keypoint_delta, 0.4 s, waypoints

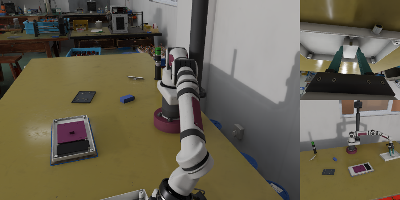R -20 519 360, -44 88 -16, 33 0 -94, 40. Camera 1303, 0 41 91, 100 0 0

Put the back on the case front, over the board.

R501469508503500490497500508
